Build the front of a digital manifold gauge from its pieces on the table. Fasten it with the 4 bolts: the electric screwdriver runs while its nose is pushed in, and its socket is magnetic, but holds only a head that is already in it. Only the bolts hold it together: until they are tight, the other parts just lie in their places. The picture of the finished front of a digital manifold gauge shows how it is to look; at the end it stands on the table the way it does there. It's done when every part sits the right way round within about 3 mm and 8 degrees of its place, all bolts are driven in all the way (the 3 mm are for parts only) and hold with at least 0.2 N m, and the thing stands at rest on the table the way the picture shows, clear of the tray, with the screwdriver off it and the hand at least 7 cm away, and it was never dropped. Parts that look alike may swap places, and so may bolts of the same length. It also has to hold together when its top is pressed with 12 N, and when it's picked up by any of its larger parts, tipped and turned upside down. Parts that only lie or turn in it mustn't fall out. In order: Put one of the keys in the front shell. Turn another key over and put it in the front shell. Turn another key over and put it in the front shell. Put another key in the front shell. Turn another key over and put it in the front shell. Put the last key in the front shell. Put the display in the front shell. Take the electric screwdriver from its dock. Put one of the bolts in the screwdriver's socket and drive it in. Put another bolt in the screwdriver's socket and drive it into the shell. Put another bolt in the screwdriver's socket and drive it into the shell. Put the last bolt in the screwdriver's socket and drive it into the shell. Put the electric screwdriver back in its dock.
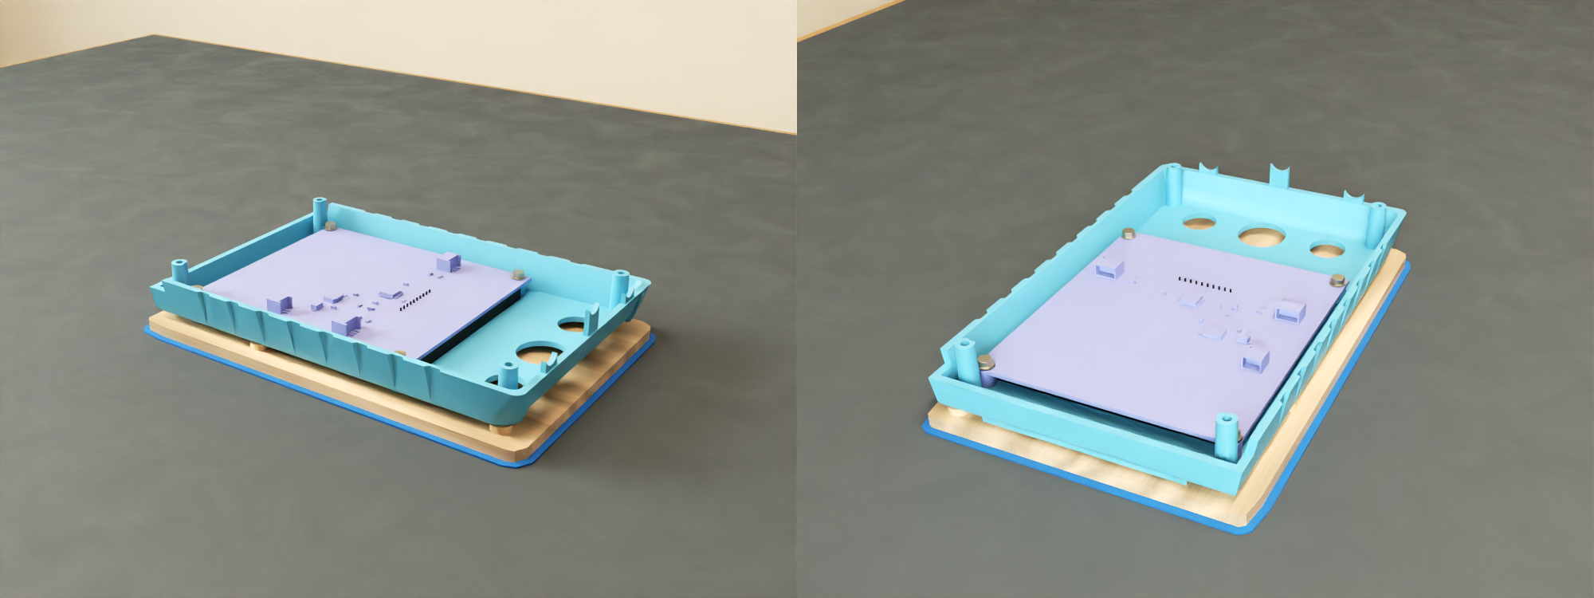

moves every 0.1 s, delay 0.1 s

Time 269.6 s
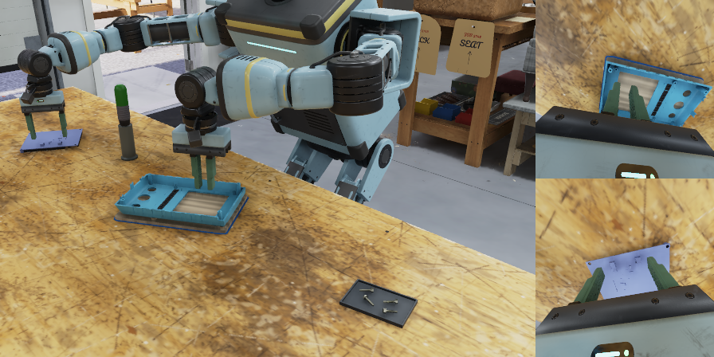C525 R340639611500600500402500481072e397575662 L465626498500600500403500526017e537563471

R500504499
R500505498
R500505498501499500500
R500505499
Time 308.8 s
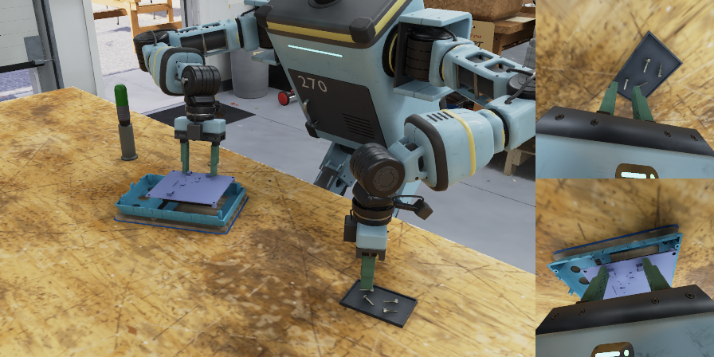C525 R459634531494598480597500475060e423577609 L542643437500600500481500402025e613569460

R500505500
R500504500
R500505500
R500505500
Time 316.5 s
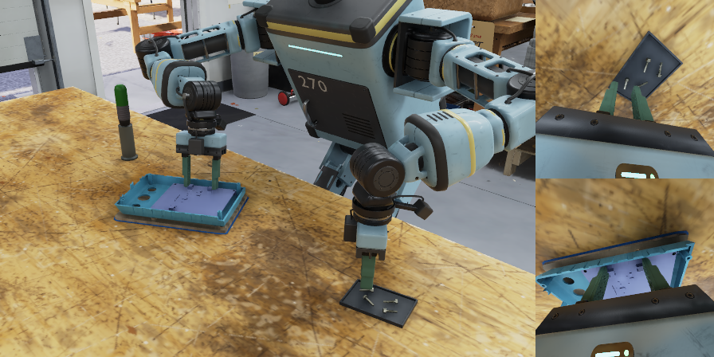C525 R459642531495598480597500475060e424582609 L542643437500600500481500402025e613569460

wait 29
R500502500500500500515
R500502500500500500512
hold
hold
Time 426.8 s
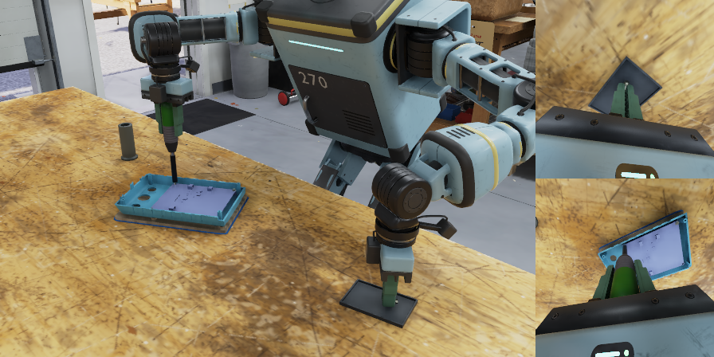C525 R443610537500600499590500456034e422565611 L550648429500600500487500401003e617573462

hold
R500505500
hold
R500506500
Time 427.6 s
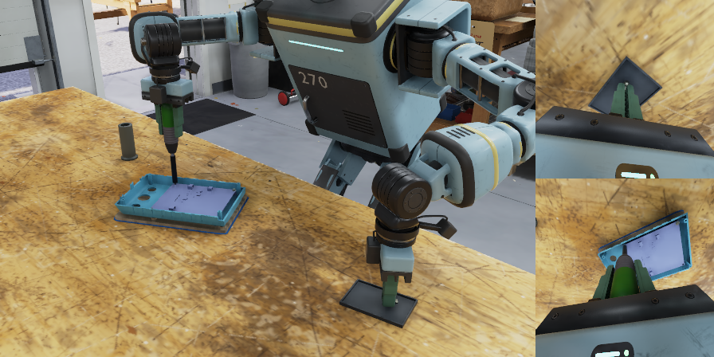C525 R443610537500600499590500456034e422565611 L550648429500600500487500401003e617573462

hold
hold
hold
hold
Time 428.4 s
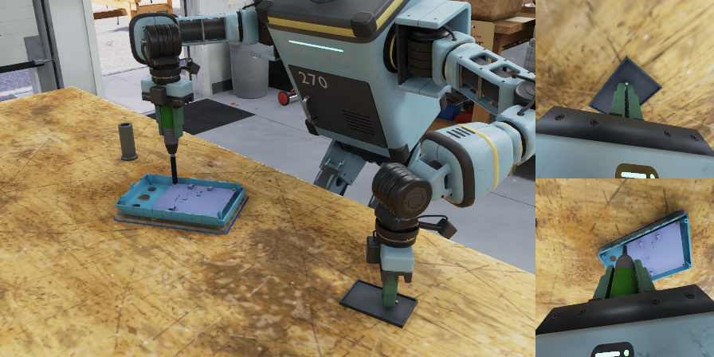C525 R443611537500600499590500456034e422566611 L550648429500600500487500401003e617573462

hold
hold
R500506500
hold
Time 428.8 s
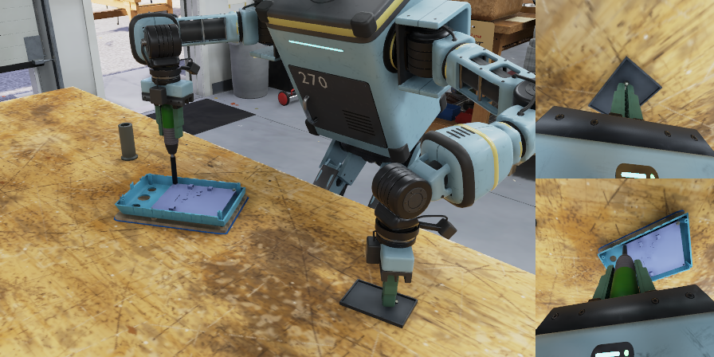C525 R443611537500600499590500456034e422566611 L550648429500600500487500401003e617573462

hold
hold
hold
hold
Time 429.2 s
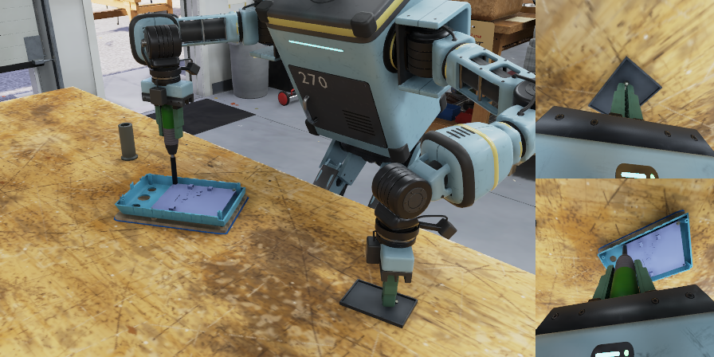C525 R443611537500600499590500456034e422566611 L550648429500600500487500401003e617573462

R500505500
R500506500
hold
hold
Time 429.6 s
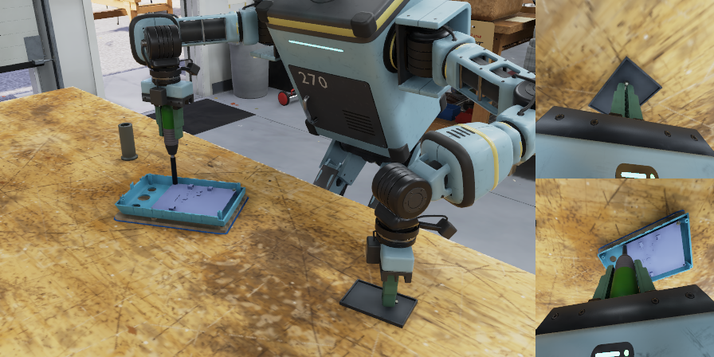C525 R443611537500600499590500456034e422566611 L550648429500600500487500401003e617573462

hold
hold
hold
hold
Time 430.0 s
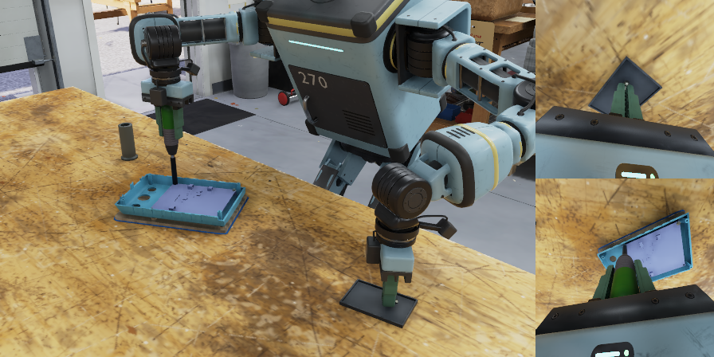C525 R443612537500600499590500456034e422566611 L550648429500600500487500401003e617573462

hold
Re517581485
hold
hold
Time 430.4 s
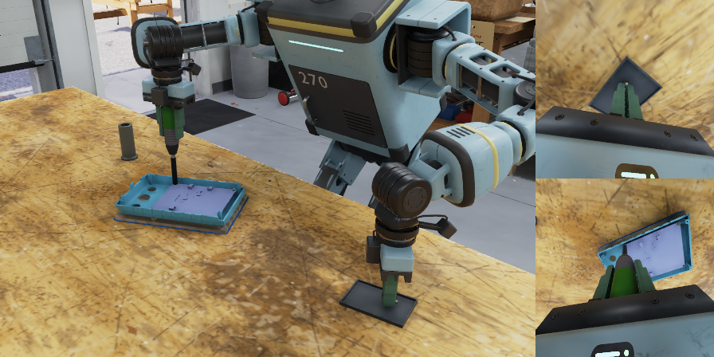C525 R443612537498600500590501457034e425581607 L550648429500600500487500401003e617573462

hold
hold
hold
hold
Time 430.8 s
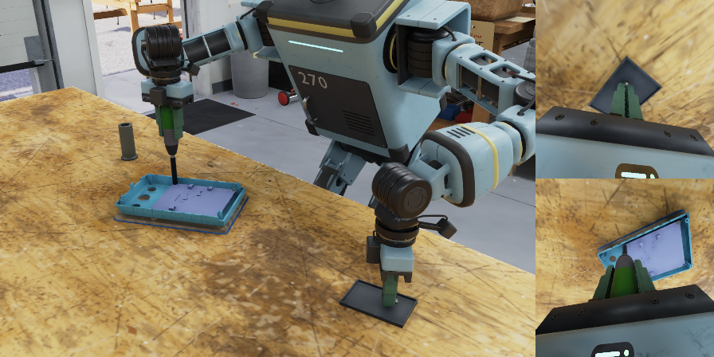C525 R443612537499600499590500456034e427586607 L550648429500600500487500401003e617573462

hold
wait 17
L499498500500501500500
L498488501500502500500
L496479502499505502500
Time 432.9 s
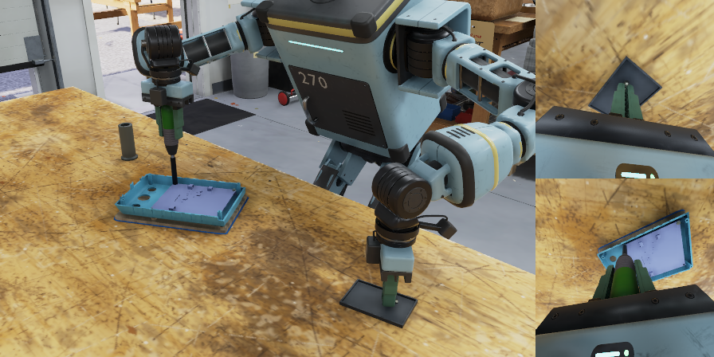C525 R443612537500600499590500456034e427586607 L550647429500600500486500401003e617573462

L488479506497515506500
L481486512496526509500
L475491515495533511500
L472494516495535512500
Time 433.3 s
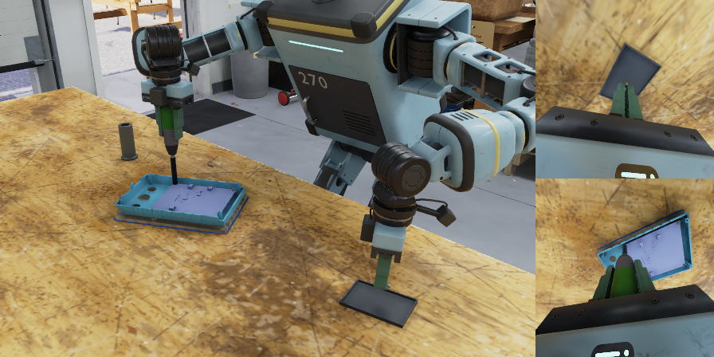C525 R443612537499600499590500456034e427586607 L544639432490599497459493409003e620571463

L471495518495536513500
L470495519494538514500e501499500
L471495520494539514500
R500504500 L470495520493539514500
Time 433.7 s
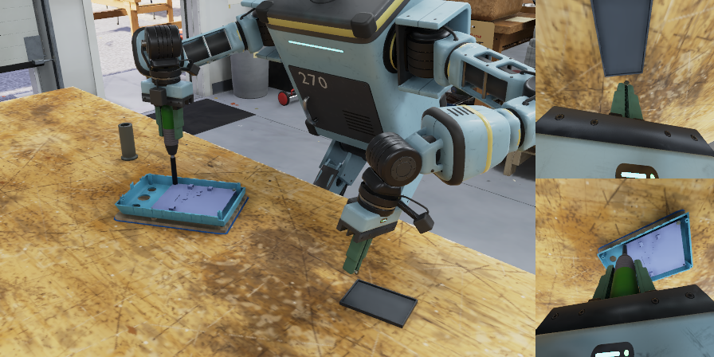C525 R443612537500600499590500456034e426586607 L531637440469595500420474446003e621571463

R500496500e498491502 L470495521491539514500
R501486500e496481501 L470496521490538515500
R502479497499498499500e495476498 L470495521487537516500
R504475491498495499500e496473494 L471496521485536516500
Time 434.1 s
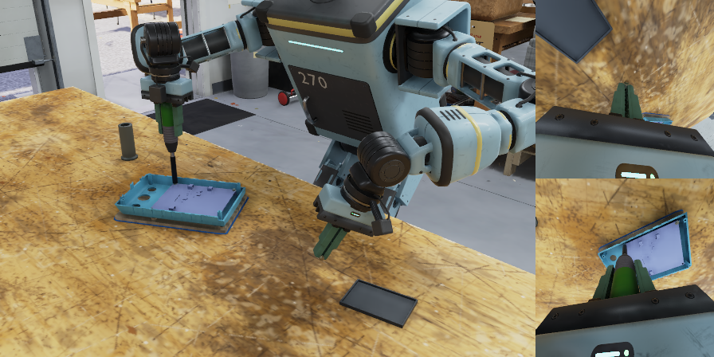C525 R443607537500600499590499457034e425580607 L517635451450586511414449508003e618573462

R508476480496489497500e499471488 L471494521483535517500
R512478469494483496500e503470483 L470494520481534518500
R515482460492478495500e507476478 L470495519479532520500
R517483454490475494500 L470495520478530521500
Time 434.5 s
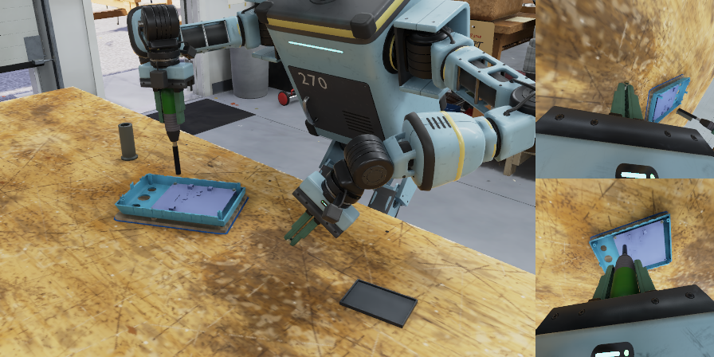C525 R448597524507599492598491480034e426568600 L504632460436575518448441561003e614577461

R519486452490473493500 L472495520477528521500
R519486451489472493500 L472494520477528522500
R519485452489472493500 L473494520477527522500
R519485454490473494500 L474494520477526522500
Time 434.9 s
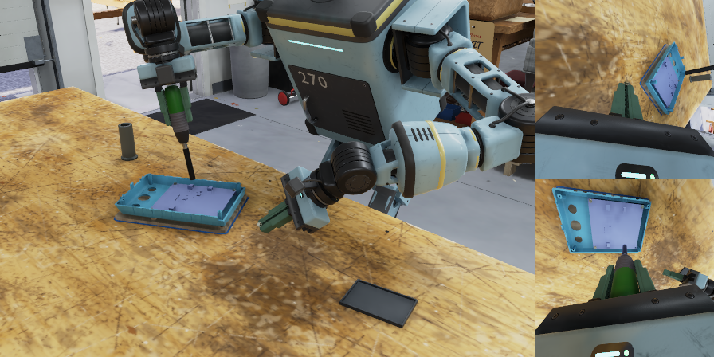C525 R455592506521596484597482517034e434566585 L493630467424561524491455589003e609583461

R519487456490475494500 L474494519478525522500
R518491460491477494500 L476495518479525521500
R514497470493483496500 L481497515482520517500
R510504482496491498500 L487498511487514512500
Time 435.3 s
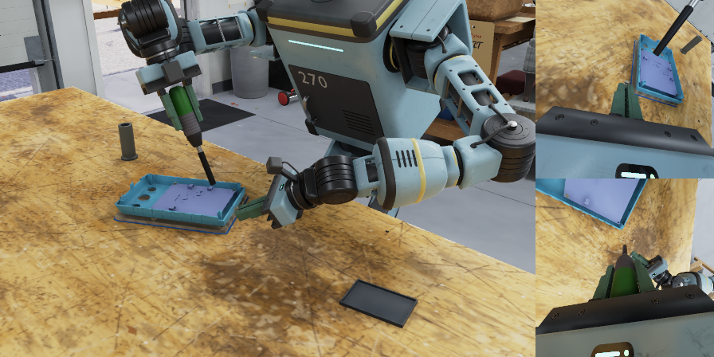C525 R463588488536592482582478553034e447562570 L482628475419545536535489593003e602594464

R505504492498496499500 L493498507493507506500
hold
hold
R501499500 L500500500
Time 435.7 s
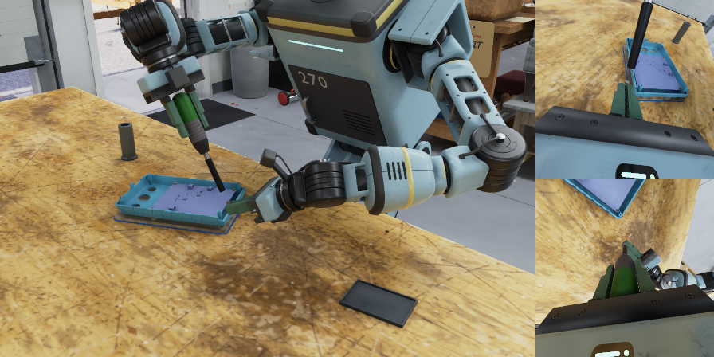C525 R464589485538591482579479558034e449563568 L479627478418542540544500590003e600595464

hold
hold
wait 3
L500500500500501501500
hold
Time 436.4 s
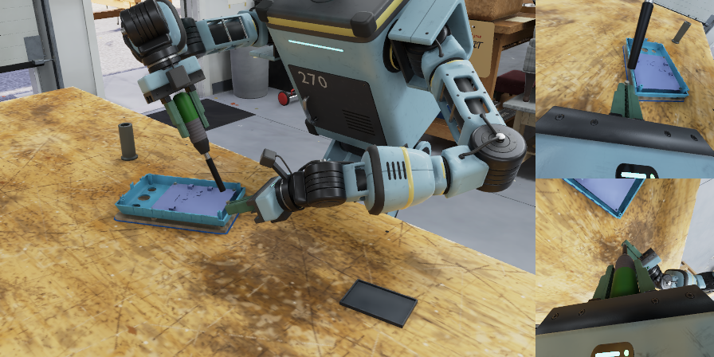C525 R465589485538591482579479558034e449563568 L479627478418542540544500590003e600596464

L500500500500500500500
hold
hold
hold
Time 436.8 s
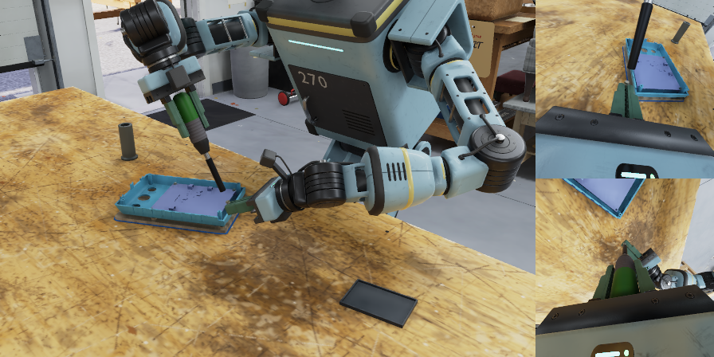C525 R465589485538591482579479558034e449563568 L479627478418542540544500590003e600596464

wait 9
R500501500
R501505499
R503509498
R504510498e499503500
R503509498
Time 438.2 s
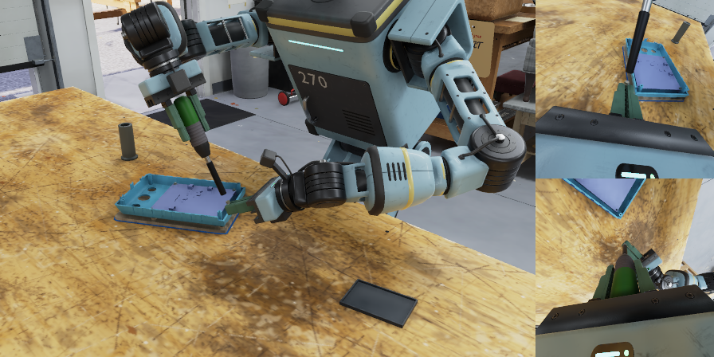C525 R466592484538591482579479558034e449564568 L479627478418542540544500590003e600596464

R502505499
R502503500
R502501500
R502500499501502499500
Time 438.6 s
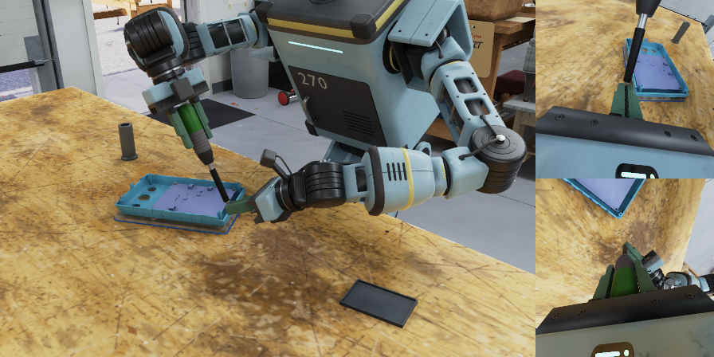C525 R466595484538591482579479558034e449565568 L479627478419542540544500590003e600596464

R502499499503507498500
R502500500506514497500
R501500500509522496500
R501500500511527494500
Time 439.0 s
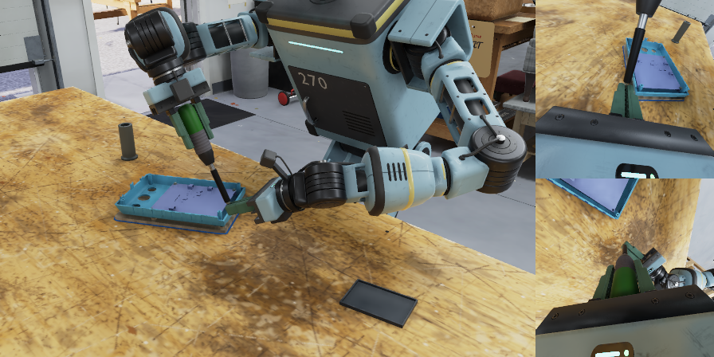C525 R467595483538591482586473544034e449565568 L480627478419542540544500590003e600596464

R500500500512529494500
R501501500512530494500
R500500500512530494500
R500499500512530494500e499497501
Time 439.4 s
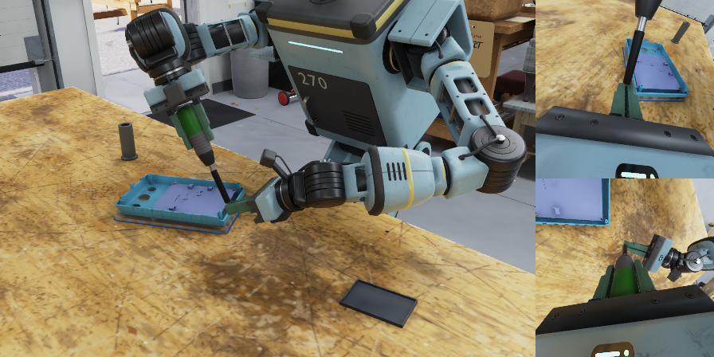C525 R467595483538591482592461497034e449566568 L479627478419542540544500590002e600596464

R500499500512529494500
R500499500512529494500
R500501500512530494500
R500500500511527495500
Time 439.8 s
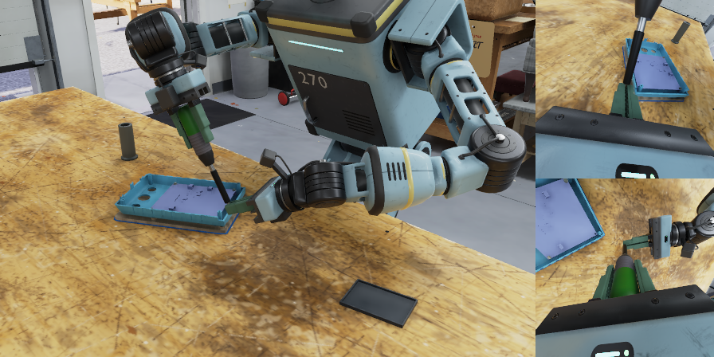C525 R467595483538591482577458452034e449565568 L479627478419542540544500590002e600596464

R500500500506516497500
hold
hold
R500499500500500500500
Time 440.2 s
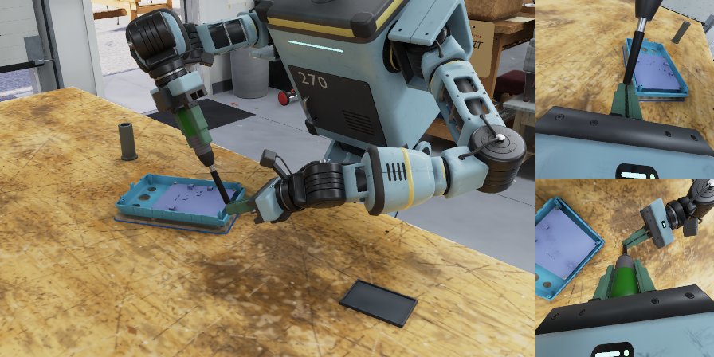C525 R467595483537591482564460434034e449566568 L479627478419542540544500590002e600596464

hold
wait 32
L500500500500500500514
L500500500500500500511
hold
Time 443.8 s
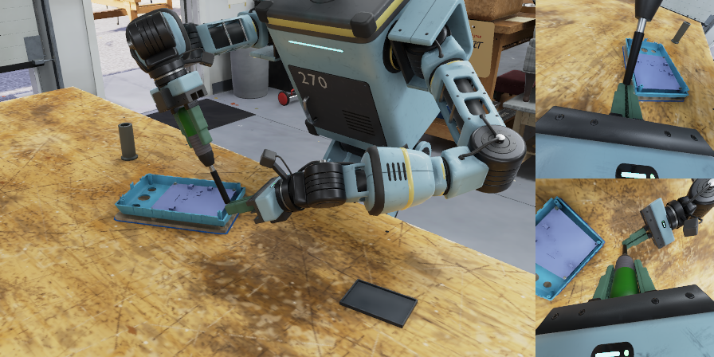C525 R467595483537591482564460434034e449565568 L479627478418542540544500590013e600596464

hold
R500498500 L502499500
R497492501 L509496496
R495487505501500502500 L517492491
R500492513505500510500e496487504 L524489486
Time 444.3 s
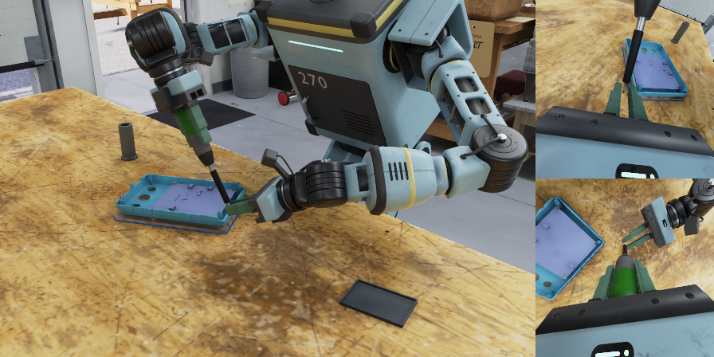C525 R466592484536591482565462434034e449564568 L483625476418542540544500590013e604595464

R507503521509499519500 L527488483
R512514525511498524500 L529488479
R513522524511498524500 L528489478
R509524515507499516500 L523492482
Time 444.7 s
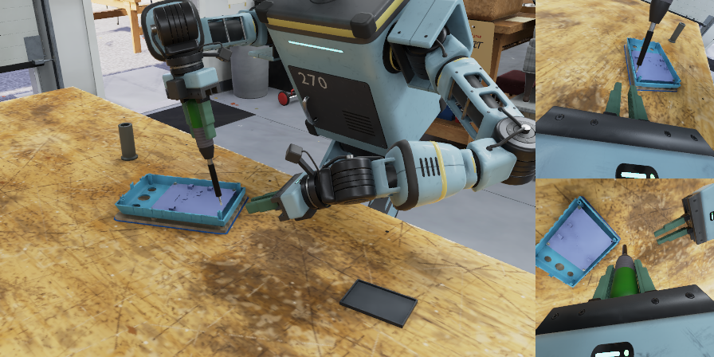C525 R470598494505600497573494432034e448561568 L495620467418542540544500590013e614591465

R503519506 L515495488
R500510501 L507498494
R499503500 L502499498
hold
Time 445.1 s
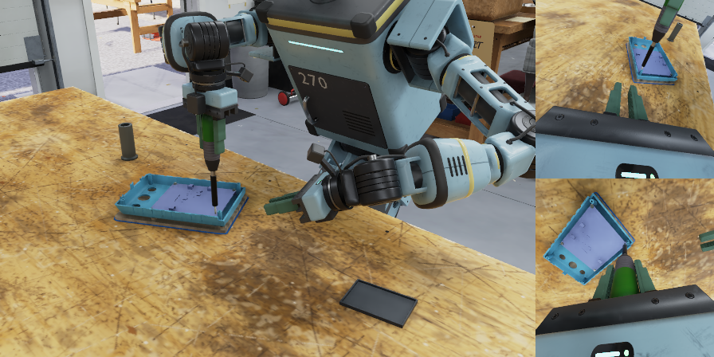C525 R471603495500600499573499432034e448563568 L499619464418542540544500590013e617589465

R501499500
hold
hold
hold
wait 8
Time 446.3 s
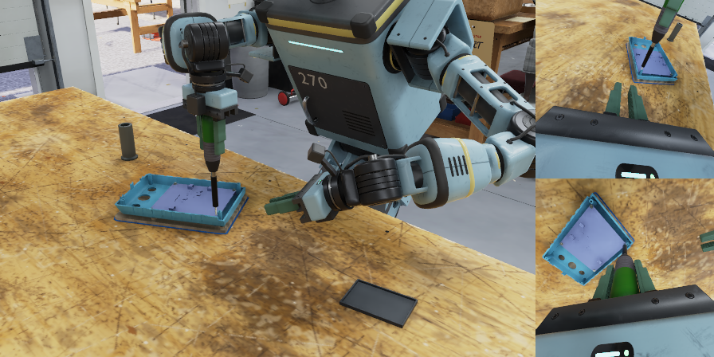C525 R471603495500600499573499432034e448563568 L499619464418542540544500590013e617589465

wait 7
R499501500
R499503500
R498504500
R499504500
R499504500
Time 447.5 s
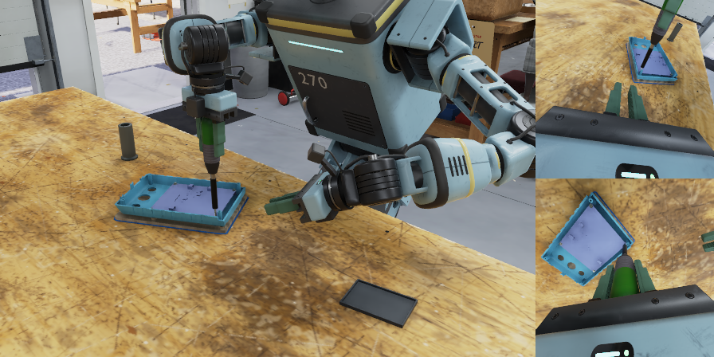C525 R470605495500600499573499432034e448564569 L499619464418542540544500590013e617589465

R500504501
R500503500
R500503500
R500504500501500501500
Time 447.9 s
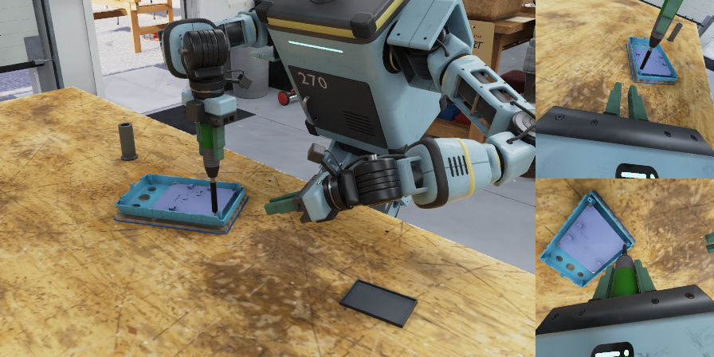C525 R470607495500600499573499432034e448565569 L499619464418542540544500590013e617589465

R500504500
R500504500
R500504501
hold
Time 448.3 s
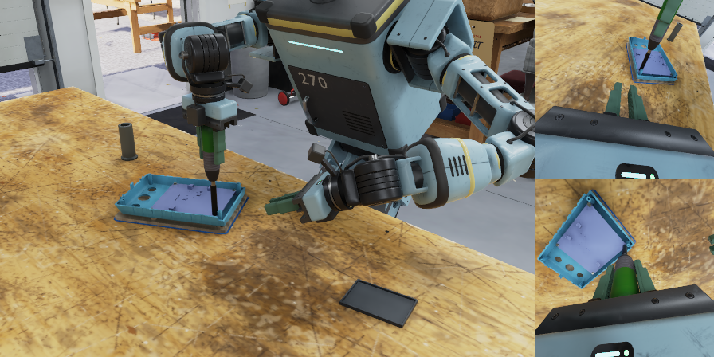C525 R471609495500600499573500432034e448566568 L499619464418542540544500590013e617589465

hold
hold
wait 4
R499504500
R499505500
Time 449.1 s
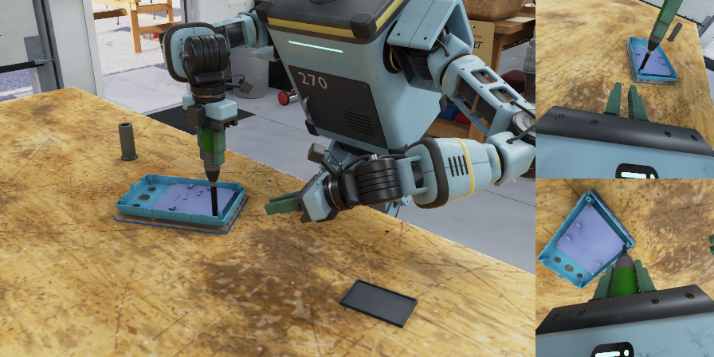C525 R471609495500600499573500432034e448566569 L499619464418542540544500590013e617589465

hold
R500504501
R500505501
hold
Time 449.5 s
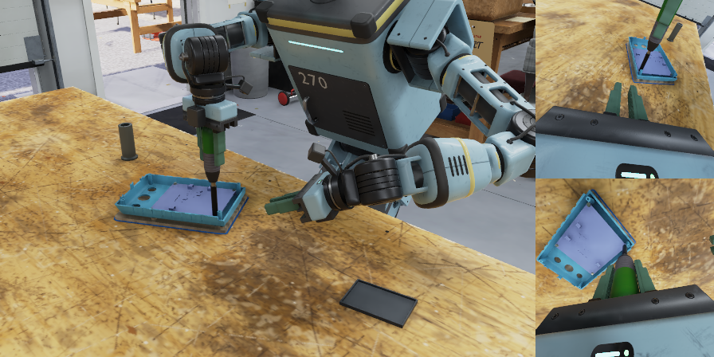C525 R471610495500600499573500432034e448567569 L499619464418542540544500590013e617589465

R499505500
R499505500
hold
R500505501
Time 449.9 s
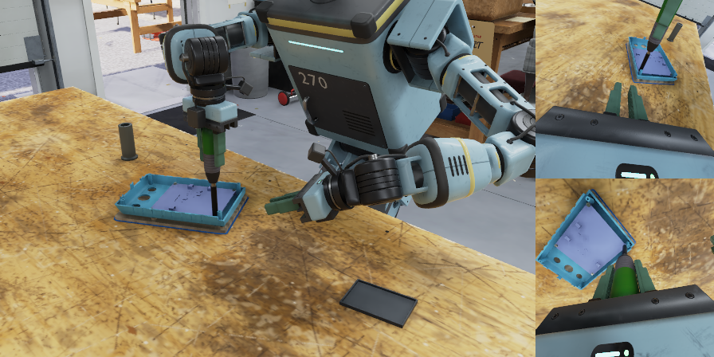C525 R471610495500600499573500432034e448567569 L500619464418542540544500590013e617589465

hold
R499506500
hold
hold
